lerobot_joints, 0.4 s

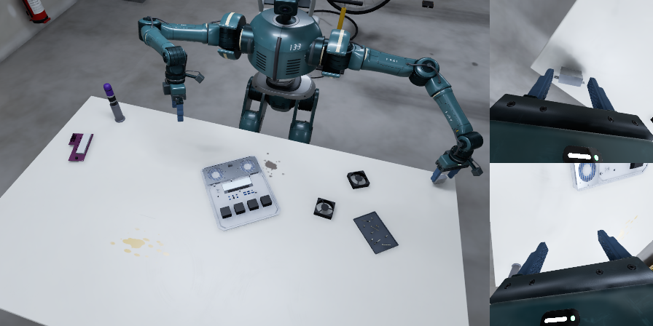R joints 111 68 -94 116 -86 91 102, 435 -299 268, 24 0 -97, 78 59 19, 94. L joints 92 93 -117 57 -76 69 -9, 261 730 42, 0 0 -100, 49 -87 0, 64. Torso joints 347. Base. Camera 1256 210 1136, -59 -18 -78, -29 96 0
{"right_j1.pos": 110.9, "right_j2.pos": 67.7, "right_j3.pos": -93.6, "right_j4.pos": 115.7, "right_j5.pos": -86.5, "right_j6.pos": 91.4, "right_j7.pos": 101.8, "right_grip.pos": 85, "left_j1.pos": 91.6, "left_j2.pos": 92.7, "left_j3.pos": -117.1, "left_j4.pos": 56.9, "left_j5.pos": -75.8, "left_j6.pos": 69.2, "left_j7.pos": -9.2, "left_grip.pos": 58, "t1.pos": 347.3, "forward.pos": 0.0, "left.pos": 0.0, "turn_left.pos": 0.0}

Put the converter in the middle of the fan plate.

{"right_j1.pos": 110.9, "right_j2.pos": 67.7, "right_j3.pos": -93.6, "right_j4.pos": 115.7, "right_j5.pos": -86.5, "right_j6.pos": 91.4, "right_j7.pos": 101.8, "right_grip.pos": 85, "left_j1.pos": 90.5, "left_j2.pos": 92.1, "left_j3.pos": -118.2, "left_j4.pos": 56.3, "left_j5.pos": -74.0, "left_j6.pos": 67.5, "left_j7.pos": -9.8, "left_grip.pos": 58, "t1.pos": 347.4, "forward.pos": 0.0, "left.pos": 0.0, "turn_left.pos": 0.0}
